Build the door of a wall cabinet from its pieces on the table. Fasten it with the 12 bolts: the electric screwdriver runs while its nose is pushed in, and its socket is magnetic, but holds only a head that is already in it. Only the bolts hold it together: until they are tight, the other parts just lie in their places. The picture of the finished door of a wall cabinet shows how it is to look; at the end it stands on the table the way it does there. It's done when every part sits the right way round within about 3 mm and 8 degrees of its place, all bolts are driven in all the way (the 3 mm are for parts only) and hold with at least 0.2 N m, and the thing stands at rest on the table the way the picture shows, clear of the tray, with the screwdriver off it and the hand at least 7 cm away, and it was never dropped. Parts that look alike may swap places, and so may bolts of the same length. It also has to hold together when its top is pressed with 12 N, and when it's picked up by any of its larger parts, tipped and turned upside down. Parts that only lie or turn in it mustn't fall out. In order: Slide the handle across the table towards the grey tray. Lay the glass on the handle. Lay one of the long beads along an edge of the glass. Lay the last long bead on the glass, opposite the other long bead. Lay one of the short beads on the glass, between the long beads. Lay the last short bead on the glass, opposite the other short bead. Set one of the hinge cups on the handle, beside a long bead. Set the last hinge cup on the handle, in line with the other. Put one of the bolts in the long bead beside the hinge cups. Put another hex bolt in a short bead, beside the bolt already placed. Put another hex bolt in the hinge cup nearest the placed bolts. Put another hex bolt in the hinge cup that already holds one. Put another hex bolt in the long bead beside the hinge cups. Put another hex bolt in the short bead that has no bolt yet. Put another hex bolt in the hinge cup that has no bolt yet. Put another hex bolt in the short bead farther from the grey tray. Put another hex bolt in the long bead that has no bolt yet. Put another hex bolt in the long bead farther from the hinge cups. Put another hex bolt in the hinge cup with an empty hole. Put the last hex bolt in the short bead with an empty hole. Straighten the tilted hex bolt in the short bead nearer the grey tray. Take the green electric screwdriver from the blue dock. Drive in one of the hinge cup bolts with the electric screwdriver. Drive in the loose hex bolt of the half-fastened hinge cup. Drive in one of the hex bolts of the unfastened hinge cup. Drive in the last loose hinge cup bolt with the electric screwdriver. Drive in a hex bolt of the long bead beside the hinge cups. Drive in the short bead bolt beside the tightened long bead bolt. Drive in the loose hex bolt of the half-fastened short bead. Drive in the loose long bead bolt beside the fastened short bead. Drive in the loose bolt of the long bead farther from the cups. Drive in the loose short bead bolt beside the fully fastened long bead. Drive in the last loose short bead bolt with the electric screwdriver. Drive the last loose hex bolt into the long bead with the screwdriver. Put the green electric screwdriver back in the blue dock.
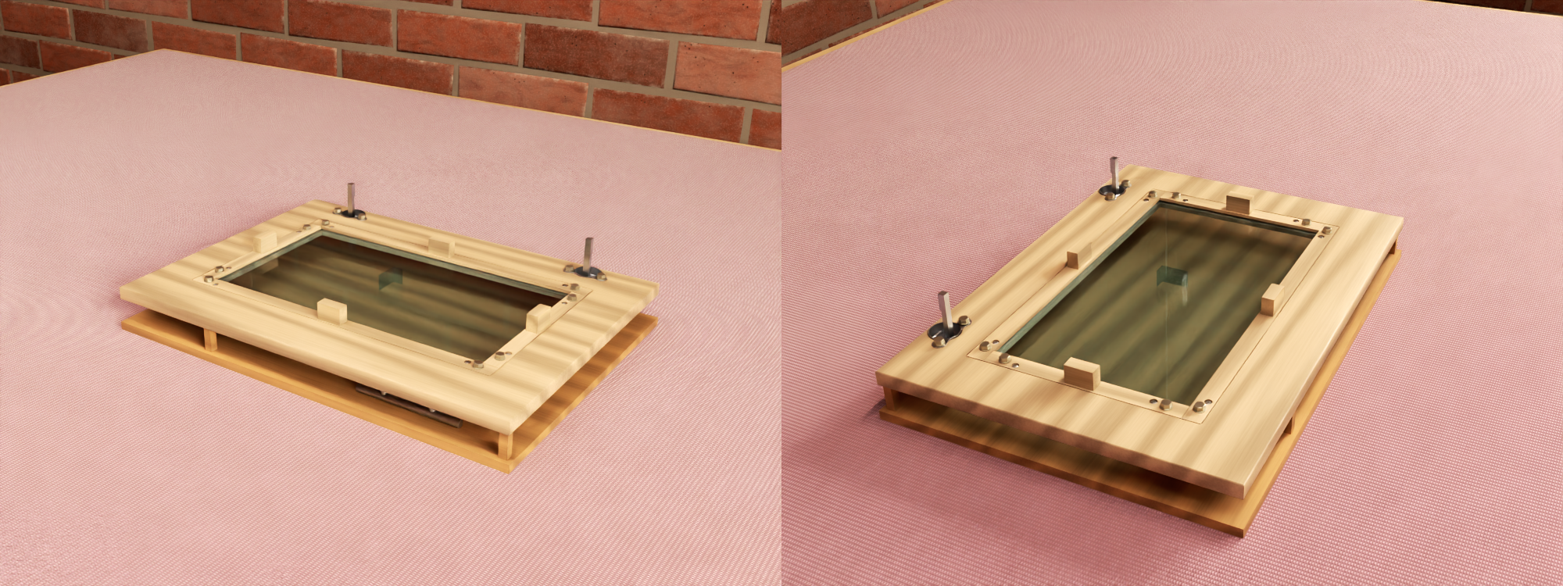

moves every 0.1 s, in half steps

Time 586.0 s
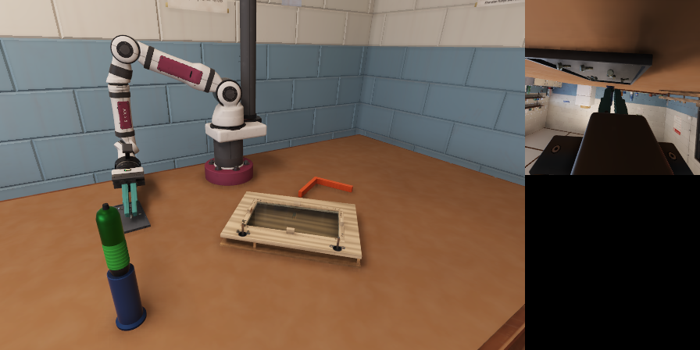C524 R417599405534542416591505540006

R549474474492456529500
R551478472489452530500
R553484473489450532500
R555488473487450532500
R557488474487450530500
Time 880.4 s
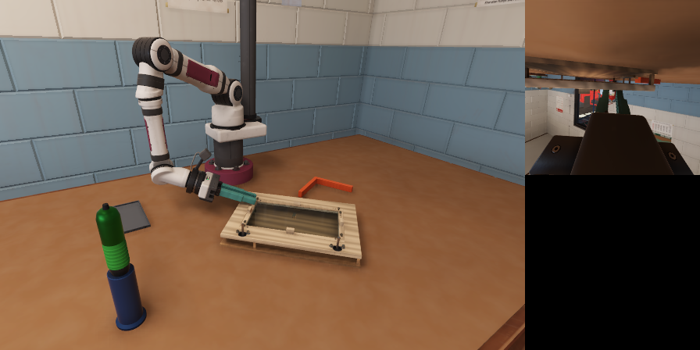C524 R495596422595532502499498600012

hold
hold
hold
hold
hold
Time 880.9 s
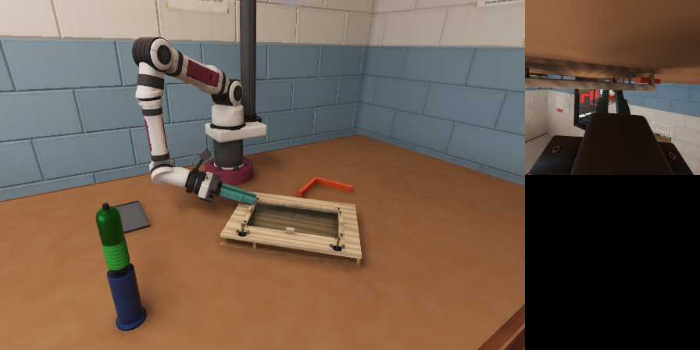C524 R495596422595532502499498600012

hold
hold
hold
hold
hold
hold
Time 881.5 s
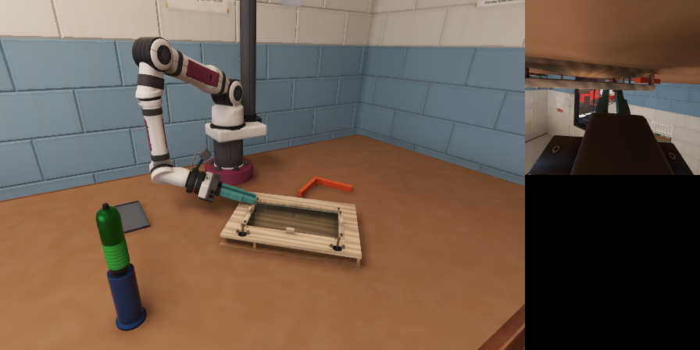C524 R495596422595532502499498600012

hold
hold
hold
hold
hold
hold
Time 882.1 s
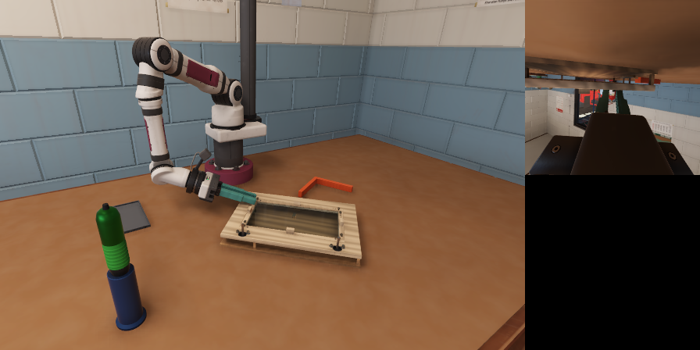C524 R495596422595532502499498600012

hold
hold
hold
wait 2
R500492500
R500476502498498502500
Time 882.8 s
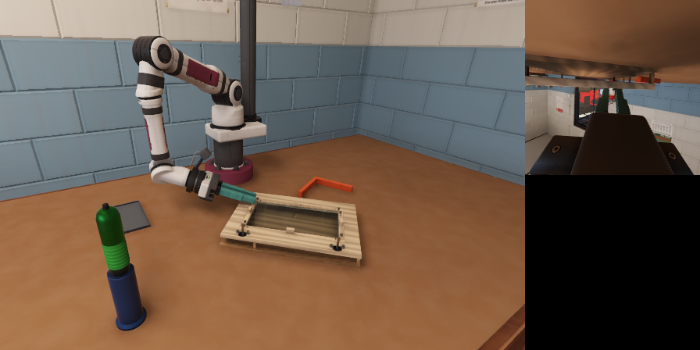C524 R495595422595532502499498600012

R502466502487492503500
R508472502472484506500
R512482503459476509500
R512488503451472510500
R512492503449468509500
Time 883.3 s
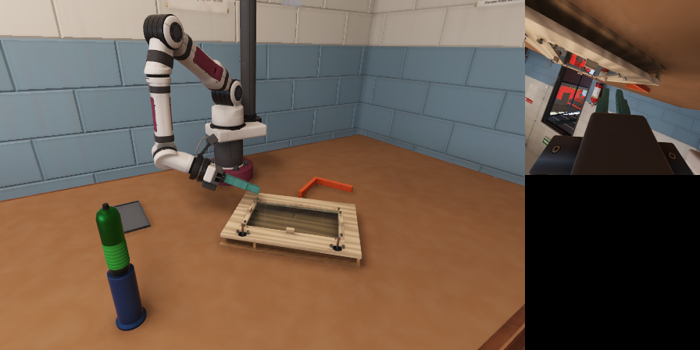C524 R497589422591540506482525595012

R512496503449468507500
R514496503449466507500
R513496505451466508500
R511496505451464508500
R511496505452464506500
